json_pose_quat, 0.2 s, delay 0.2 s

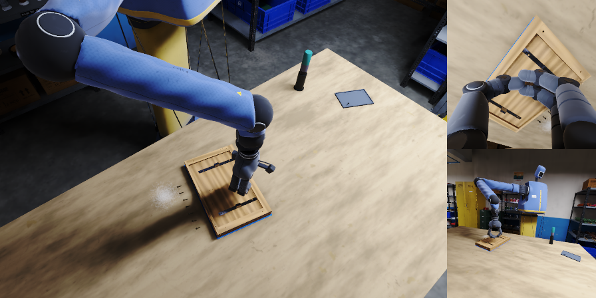R 571 -571 80, 0 0 -100, -3 -100 0, 0, tips 0 -6 157, 15 4 159, -15 5 160. Base. Camera 732 -1055 954, -27 53 -80, 89 45 1
{"arm": {"position": [0.571, -0.571, 0.080], "rotation": [0.001, -1.000, 0.015, 0.000], "gripper": 0.000, "thumb": [0.000, -0.006, 0.157], "index": [0.015, 0.004, 0.159], "middle": [-0.015, 0.005, 0.160]}, "base": [0.000, 0.000, 0.000]}

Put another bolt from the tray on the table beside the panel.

{"arm": {"position": [0.541, -0.661, 0.072], "rotation": [-0.001, -1.000, 0.015, 0.000], "thumb": [0.000, -0.003, 0.156], "index": [0.015, 0.003, 0.158], "middle": [-0.015, 0.003, 0.158]}}
